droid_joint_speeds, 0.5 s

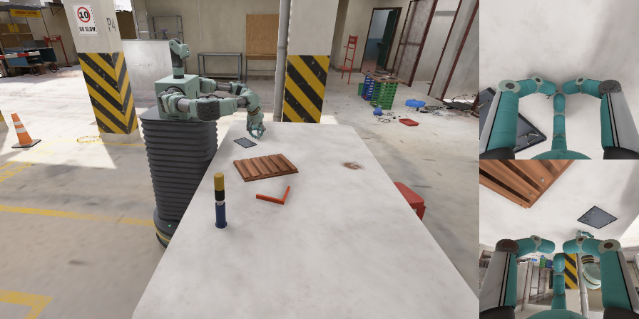R joints 99 46 -98 112 -96 60 95, 502 -93 196, 17 54 -82, -69 66 29, 14, tips 0 -15 133, 12 7 133, -13 7 133. L joints 77 44 -97 108 -141 97 84, 477 233 0, 10 9 -99, 70 70 14, 11, tips 0 14 133, 12 -7 132, -12 -6 132. Torso joints 303. Base. Camera 585 -1430 702, -13 88 -47, 99 14 0

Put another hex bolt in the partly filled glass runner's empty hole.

[0.00, 0.00, 0.00, 0.00, 0.00, 0.00, 0.00, 0.90, 0.000, 0.000, 0.000, 0.000, 0.000, 0.000, 0.000, 0.000, 0.000, 0.00, 0.00, 0.00, 0.01, 0.00, 0.00, 0.01, 1.00, 0.000, -0.008, -0.006, -0.009, 0.006, -0.006, 0.010, 0.006, -0.006, 0.000, 0.000, 0.000, 0.000]
